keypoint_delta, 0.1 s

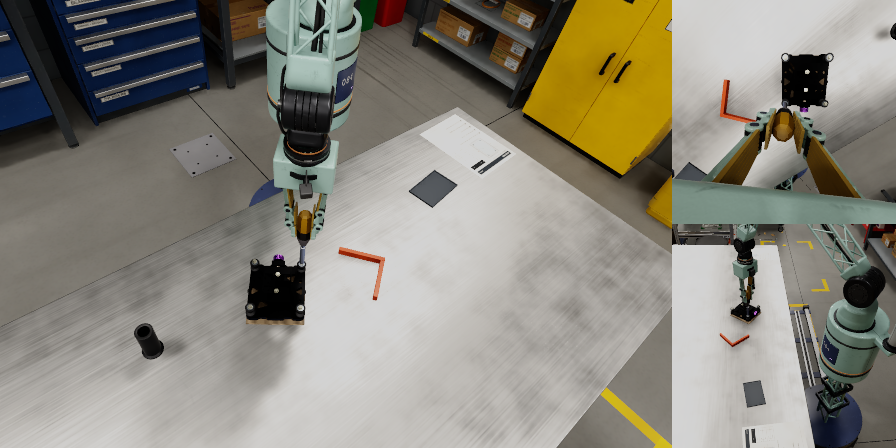R 2 803 659, 2 100 2, -99 2 11, 32. Base. Camera 1011, 7 76 64, 100 -9 0

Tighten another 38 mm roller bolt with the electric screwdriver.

R500500500468500503532499497
